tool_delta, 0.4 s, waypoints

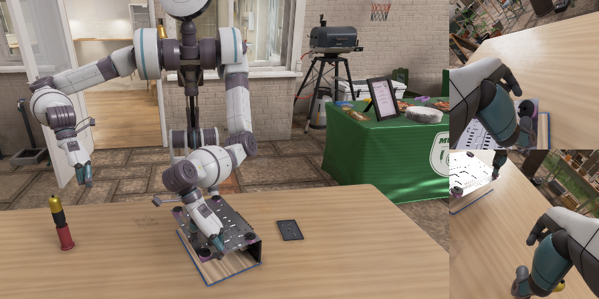R -500 547 907, 0 100 1, 54 1 -84, 29, tips 24 24 133, 25 92 135, 9 55 92. L -58 666 689, 1 100 0, -80 1 60, 29, tips 24 -24 133, 25 -92 135, 9 -54 93. Base. Camera 782, 0 42 91, 100 1 0

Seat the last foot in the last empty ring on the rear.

R500500500500500500501t500500500i500500500m500500500 L502504503499501500500t500500500i500500500m500500500 B500500500
